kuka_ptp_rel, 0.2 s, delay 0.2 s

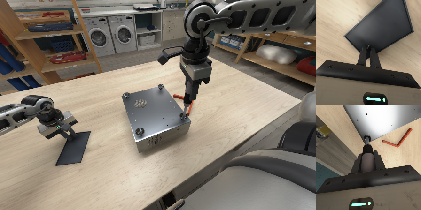R joints 136 63 -125 126 -73 92 -17, 332 -280 251, -3 -13 -99, 95 -30 1, 31. L joints 76 30 -96 67 -96 74 -121, 537 196 22, -1 -1 -100, -35 94 0, 12. Torso joints 384. Base. Head -27 45. Camera 112 -37 500, 63 -33 -71, -46 -89 0

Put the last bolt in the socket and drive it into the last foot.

R: PTP_REL {A1 -0.06, A2 -0.12, A3 0.00, A4 -0.10, A5 0.02, A6 -0.04, A7 -0.01}
R: GRIP(0.7)
L: PTP_REL {A1 -0.34, A2 -0.39, A3 -0.15, A4 -0.65, A5 -0.25, A6 -0.34, A7 0.13}
